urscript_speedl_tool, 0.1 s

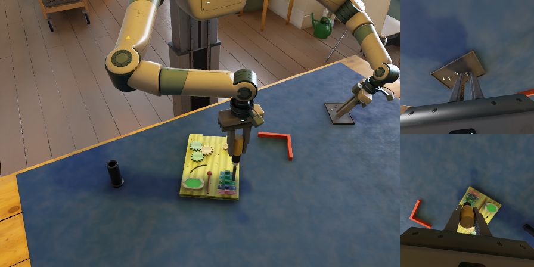R 117 784 734, 0 100 0, -96 0 -28, 34. L 620 952 1117, -39 91 15, -37 0 -93, 16. Base. Camera 1736, 0 69 72, 100 0 0

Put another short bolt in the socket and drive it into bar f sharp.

speedl(in_tool([0.000, 0.000, 0.000, 0.00, 0.00, 0.00]), a=5) # right
rq_move(254) # right
speedl(in_tool([-0.025, 0.001, -0.007, -0.09, 0.70, -0.27]), a=5) # left
rq_move(223) # left
set_base([0.000, 0.000, 0.00])
